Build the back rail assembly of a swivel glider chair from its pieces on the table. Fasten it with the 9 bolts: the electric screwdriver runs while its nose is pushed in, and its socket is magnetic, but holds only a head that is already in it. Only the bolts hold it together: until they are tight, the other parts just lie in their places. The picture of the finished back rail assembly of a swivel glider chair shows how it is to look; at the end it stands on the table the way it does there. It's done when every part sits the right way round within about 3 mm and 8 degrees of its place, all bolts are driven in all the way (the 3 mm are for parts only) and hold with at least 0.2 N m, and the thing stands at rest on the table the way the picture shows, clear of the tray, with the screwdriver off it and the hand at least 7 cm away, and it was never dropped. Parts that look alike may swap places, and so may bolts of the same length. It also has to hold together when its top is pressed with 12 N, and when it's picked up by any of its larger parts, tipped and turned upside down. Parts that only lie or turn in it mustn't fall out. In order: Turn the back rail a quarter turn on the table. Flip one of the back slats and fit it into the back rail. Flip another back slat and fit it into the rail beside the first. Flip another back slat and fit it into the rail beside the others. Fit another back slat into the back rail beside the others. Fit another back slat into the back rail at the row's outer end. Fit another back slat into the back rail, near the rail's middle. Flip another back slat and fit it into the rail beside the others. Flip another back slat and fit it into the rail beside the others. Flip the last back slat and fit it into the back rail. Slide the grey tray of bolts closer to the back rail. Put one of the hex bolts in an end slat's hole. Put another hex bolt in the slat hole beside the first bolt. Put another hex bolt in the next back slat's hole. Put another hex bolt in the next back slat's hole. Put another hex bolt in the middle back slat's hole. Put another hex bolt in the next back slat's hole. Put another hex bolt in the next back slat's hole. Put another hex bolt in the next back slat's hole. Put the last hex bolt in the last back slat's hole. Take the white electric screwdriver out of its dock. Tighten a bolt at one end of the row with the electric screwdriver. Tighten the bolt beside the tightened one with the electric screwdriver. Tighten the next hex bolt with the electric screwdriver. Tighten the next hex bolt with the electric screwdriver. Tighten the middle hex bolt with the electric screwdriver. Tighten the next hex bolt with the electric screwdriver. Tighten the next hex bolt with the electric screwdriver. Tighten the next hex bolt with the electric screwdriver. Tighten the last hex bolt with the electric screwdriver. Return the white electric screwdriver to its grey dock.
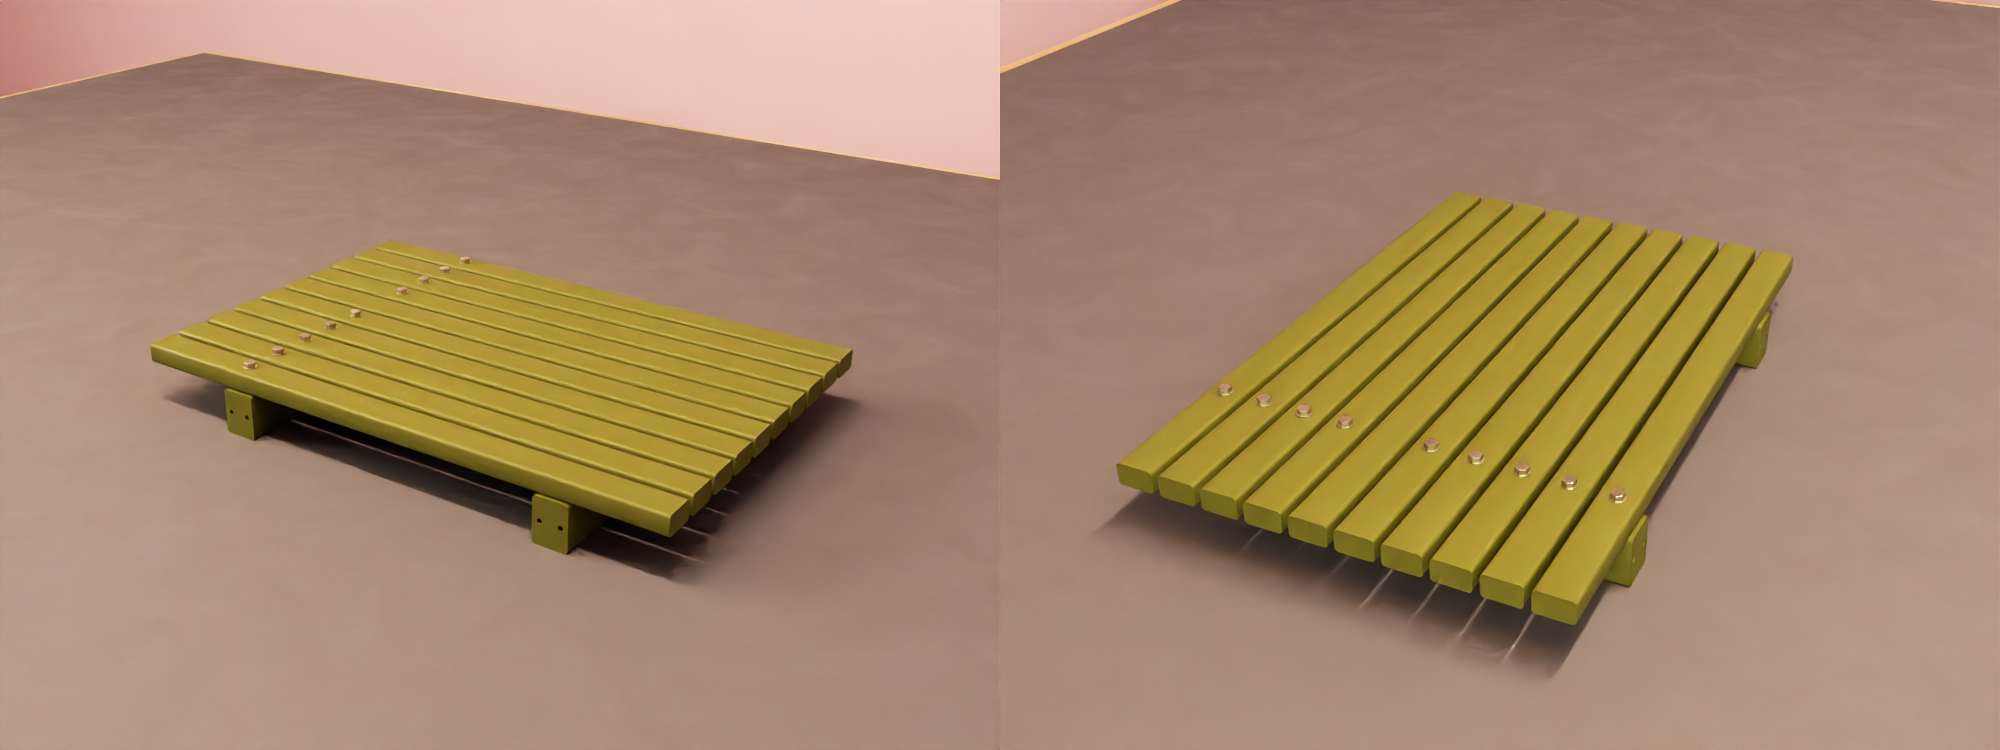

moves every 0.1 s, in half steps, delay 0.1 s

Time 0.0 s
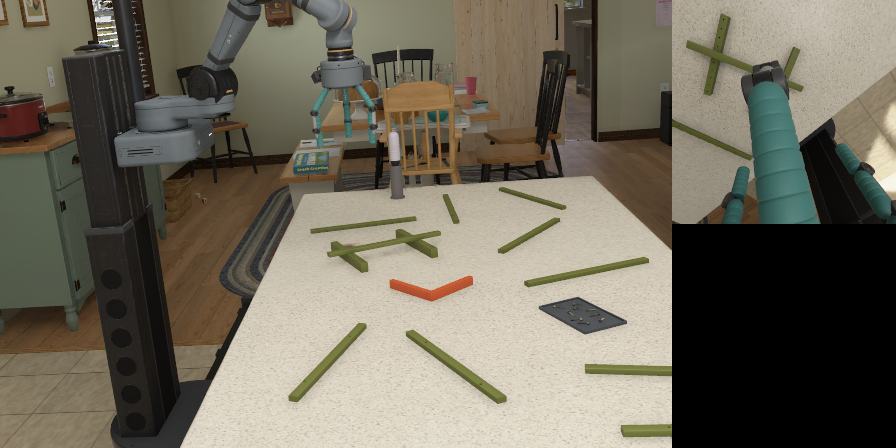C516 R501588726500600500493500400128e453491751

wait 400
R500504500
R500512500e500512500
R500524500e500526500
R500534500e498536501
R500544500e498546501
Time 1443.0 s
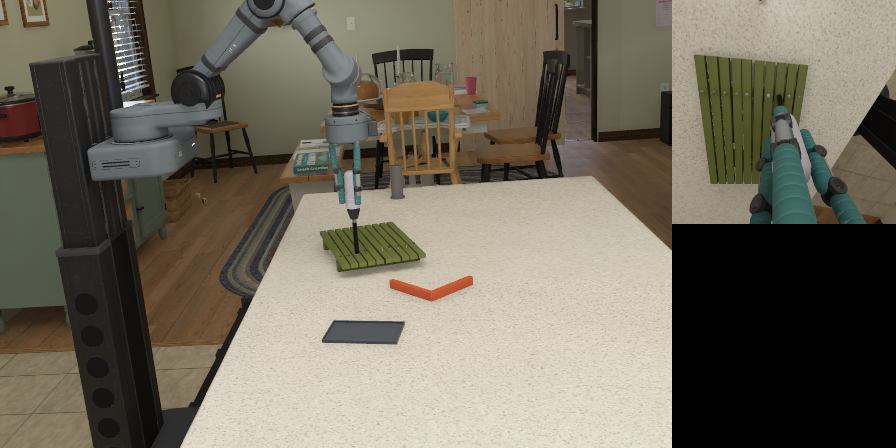C516 R502618709500600499449499414033e465500719

hold
hold
hold
R501512502
hold
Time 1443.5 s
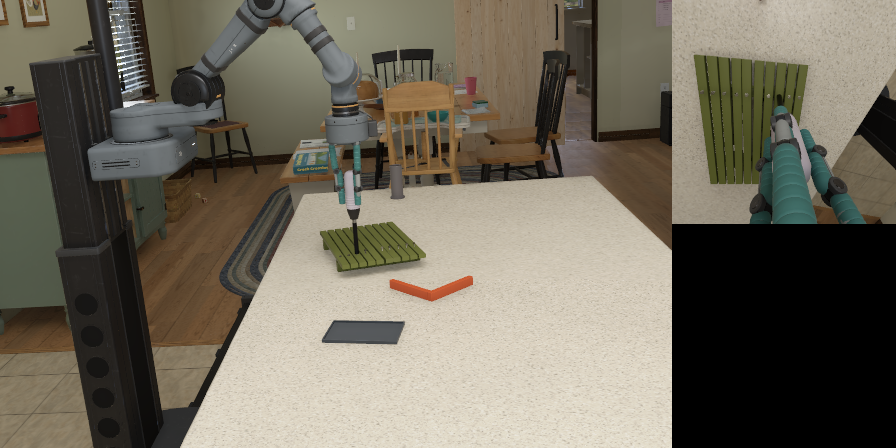C516 R502618709500600499449499414033e465500719

hold
hold
hold
hold
hold
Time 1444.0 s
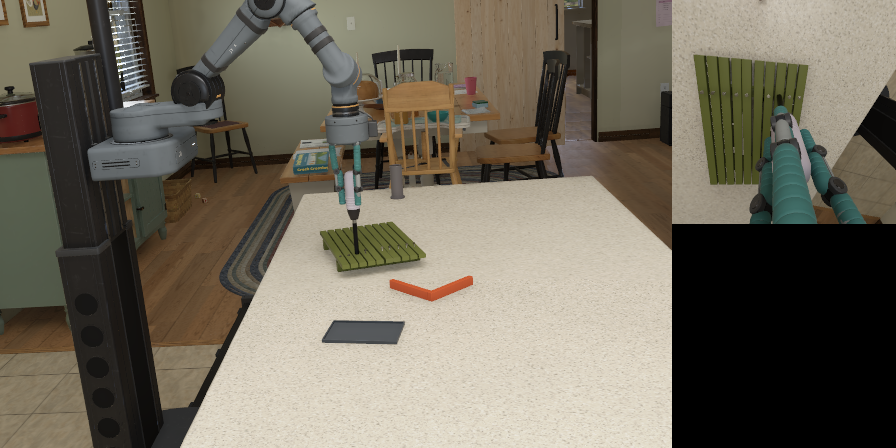C516 R502618709500600499449499414033e465500719

hold
R501512502
hold
hold
hold
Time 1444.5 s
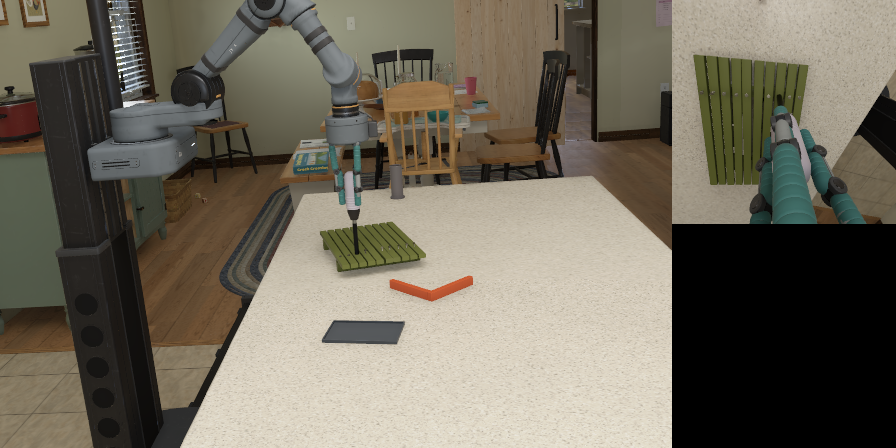C516 R502618709500600499449499414033e465500719

hold
hold
hold
hold
R498512501
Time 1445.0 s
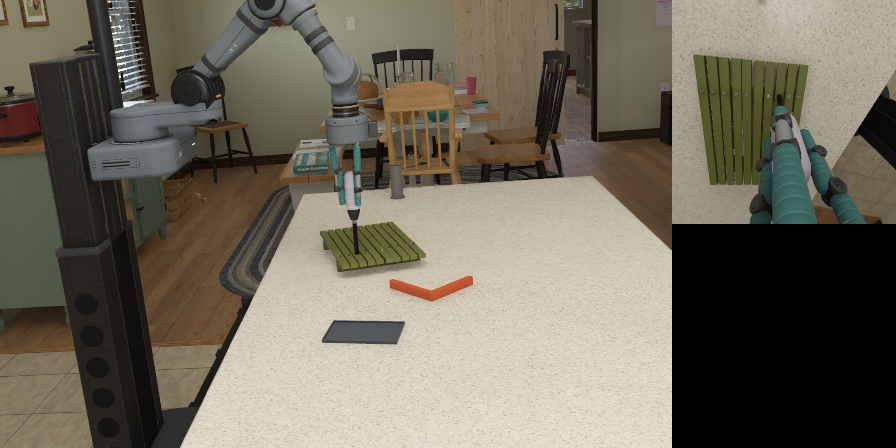C516 R502618709500600499449499414033e465500719

hold
R501512502
R501512502
hold
hold
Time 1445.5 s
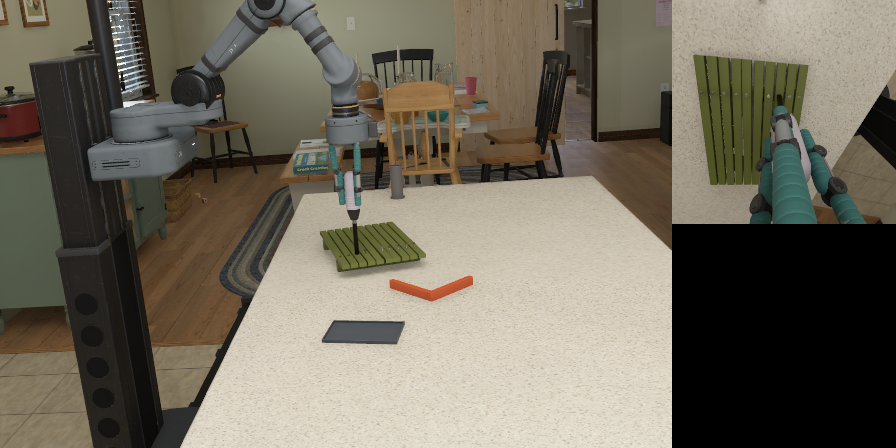C516 R502618709500600499449499414033e465500719

hold
hold
hold
hold
hold
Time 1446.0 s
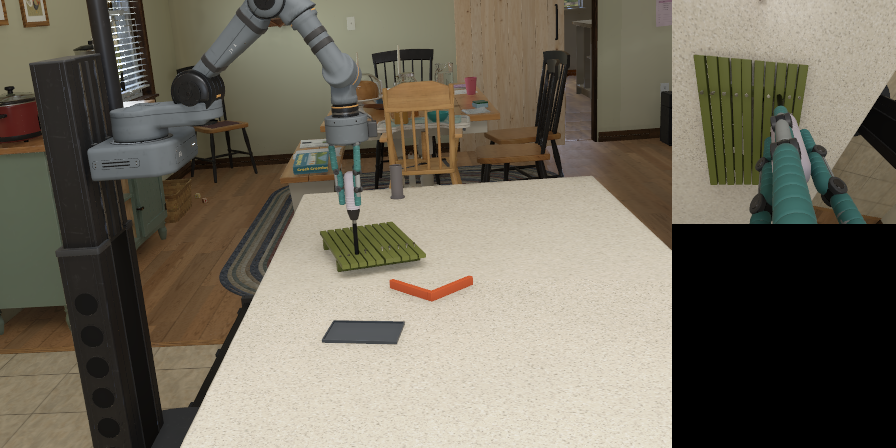C516 R502618709500600499449499414033e465500719

hold
hold
hold
hold
hold
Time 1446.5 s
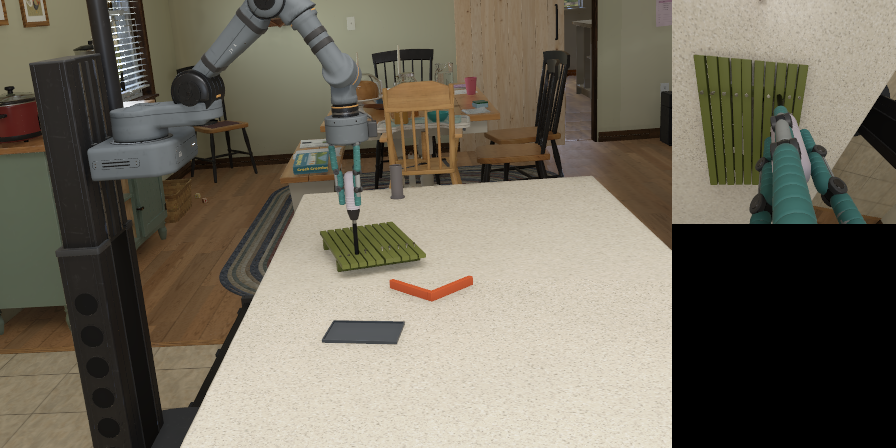C516 R502618709500600499449499414033e465500719

hold
hold
hold
R500504500
R500492500
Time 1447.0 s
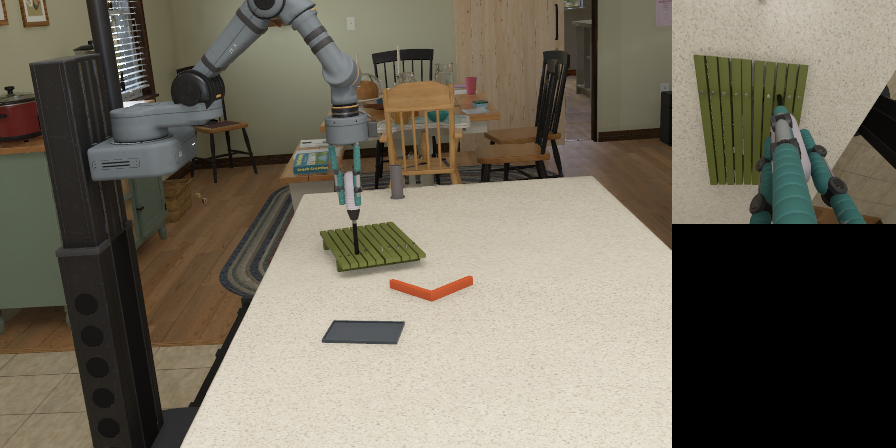C516 R502618709500600499449499414033e465500719

R500482500
R500480500
R504474498
R507476497
R513484495
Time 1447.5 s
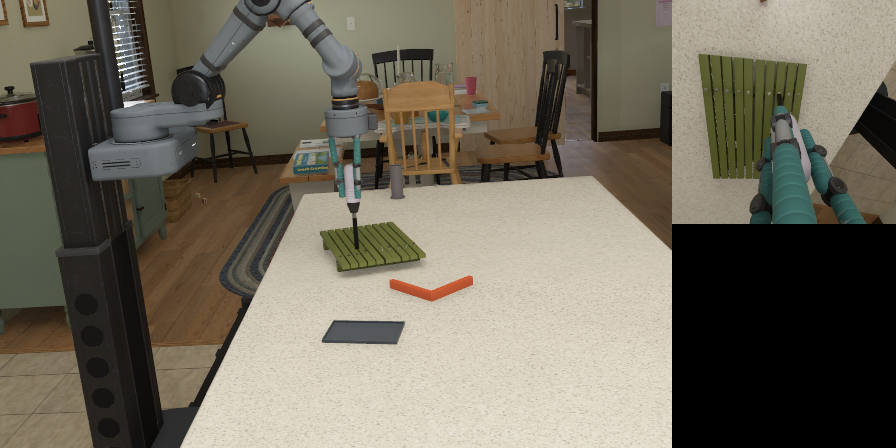C516 R502613709500600500449500414033e462497719

R517492495
R516496497
R517498499
R515498500
R509498501
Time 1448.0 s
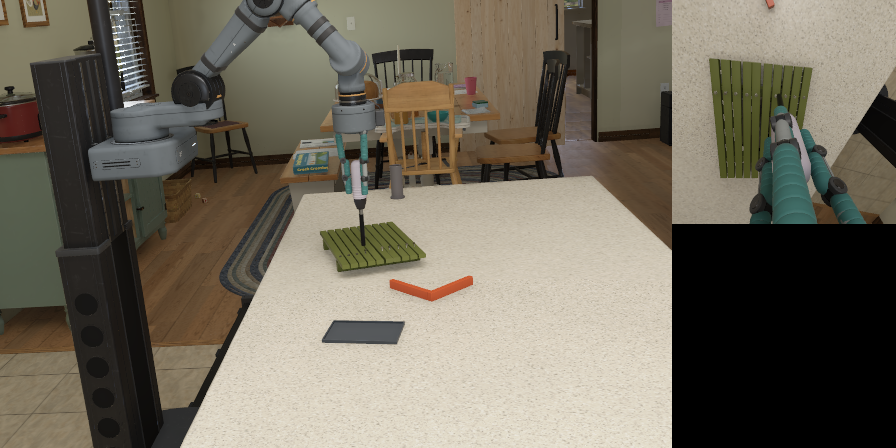C516 R507612708499600500449499414033e464499719

hold
R500498500
hold
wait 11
R500502504
R499506507
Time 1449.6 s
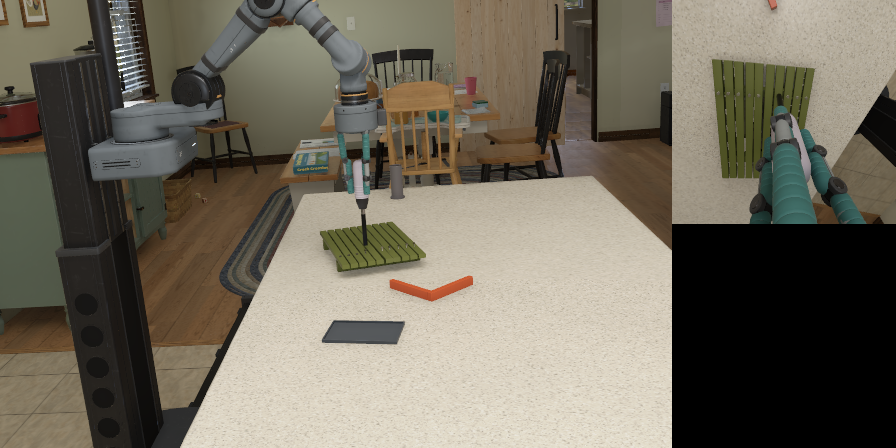C516 R508612708500600500449500414033e464499719

R497506508
R498506505
R500506504
R500506504
hold
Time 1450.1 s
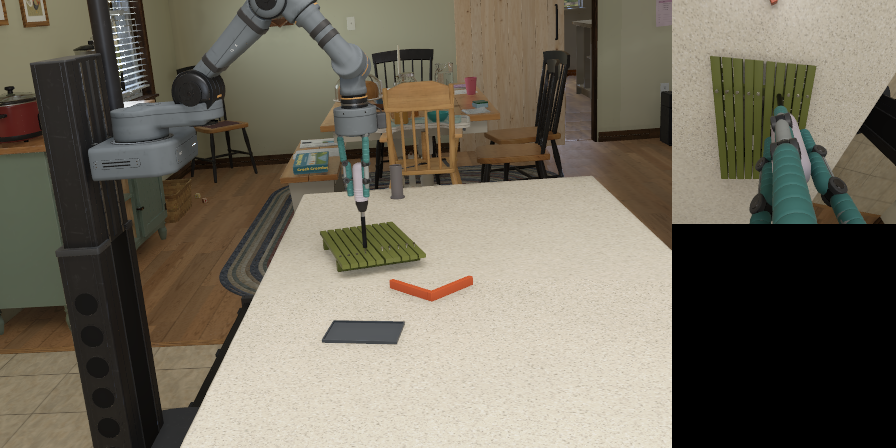C516 R507614710500600500449500414033e465500720

R500502500
hold
R499500498
R499502498
hold
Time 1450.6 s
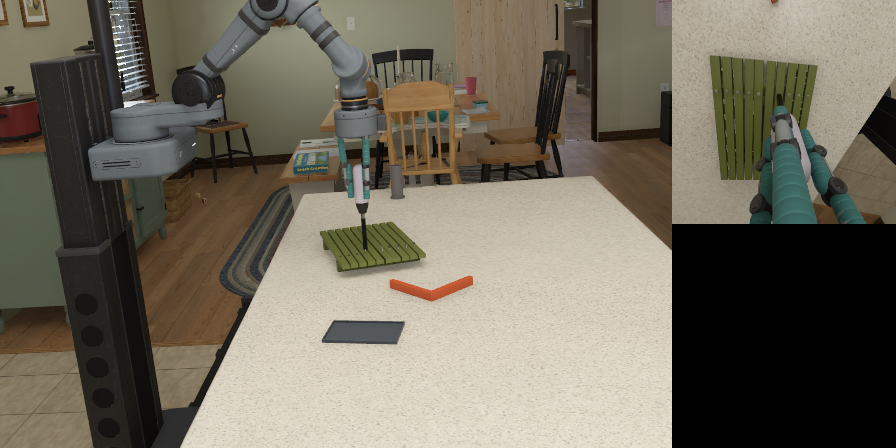C516 R507615710500600500449500414033e466501719

R498502501
hold
hold
R500498500
hold
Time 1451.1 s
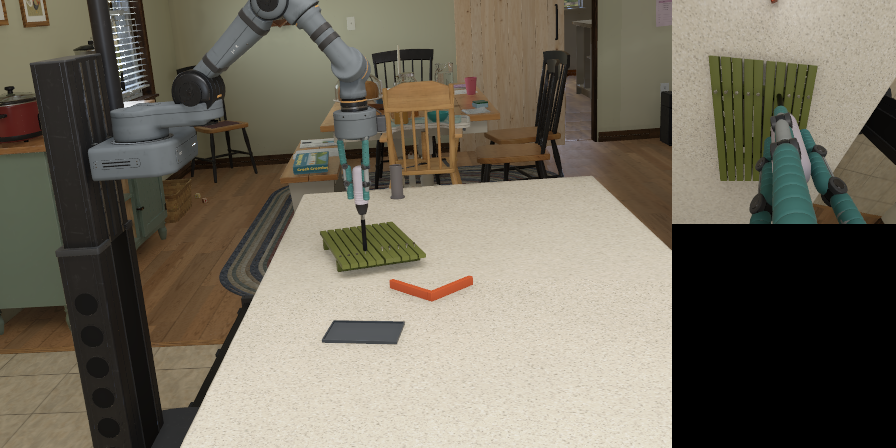C516 R507616710500600500449500414033e466501719

hold
hold
hold
hold
hold
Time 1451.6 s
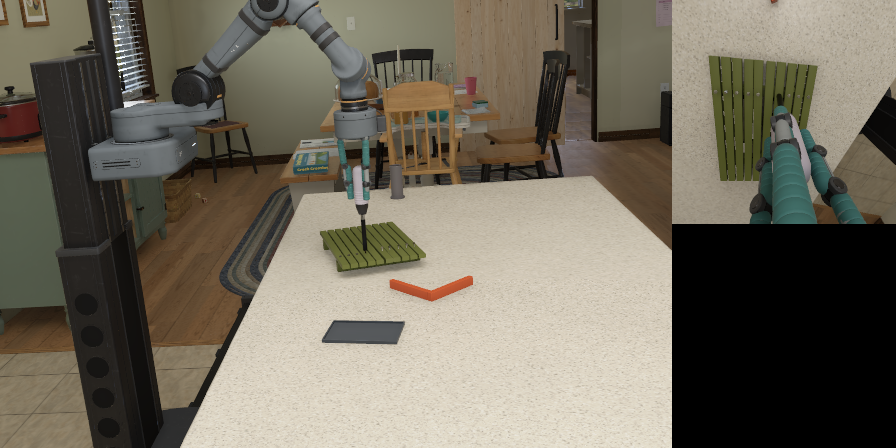C516 R507616710500600500449500414033e466501719

hold
hold
hold
hold
hold
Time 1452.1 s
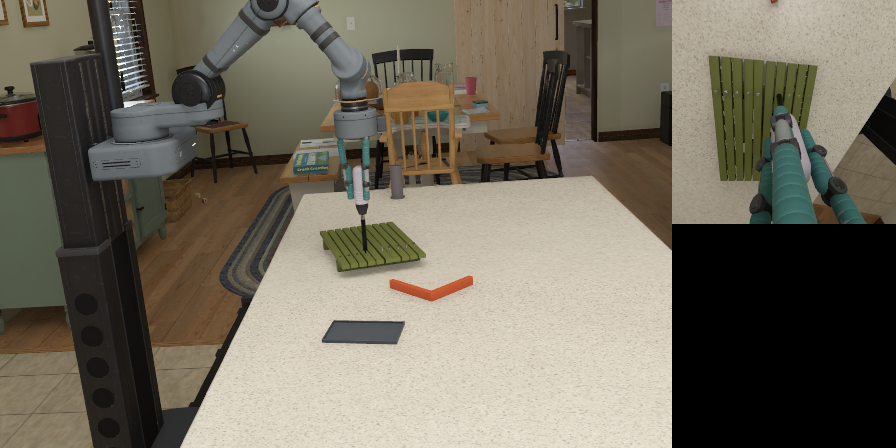C516 R507616710500600500449500414033e466501719

hold
hold
hold
hold
hold
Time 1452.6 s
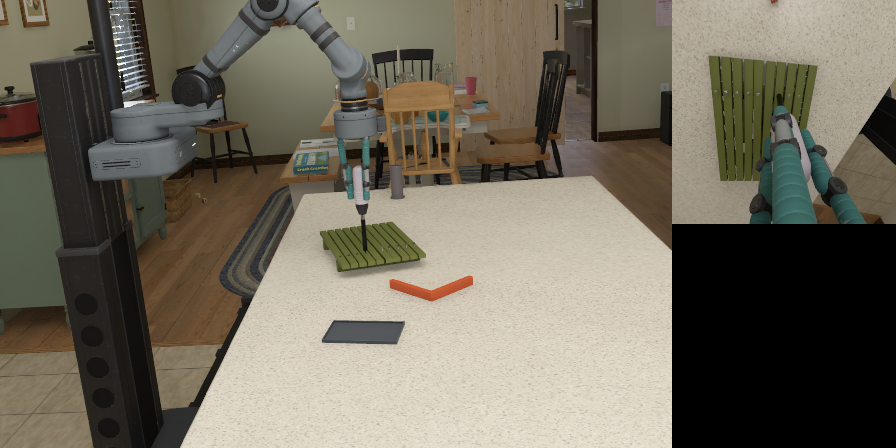C516 R507616710500600500449500414033e466501719

hold
hold
hold
hold
hold
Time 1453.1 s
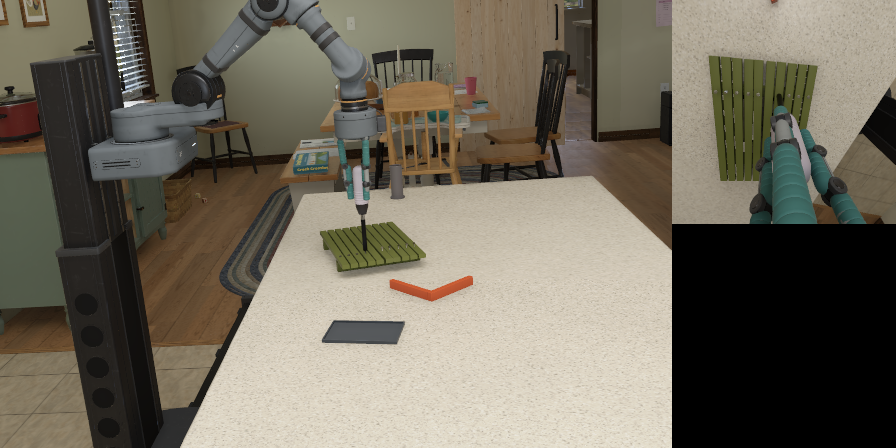C516 R507616710500600500449500414033e466501719

hold
hold
hold
hold
hold
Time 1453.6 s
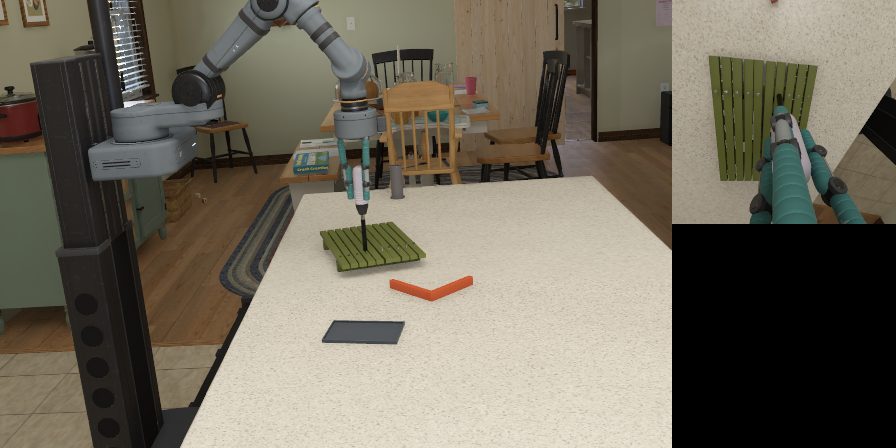C516 R507616710500600500449500414033e466501719

hold
hold
hold
hold
hold
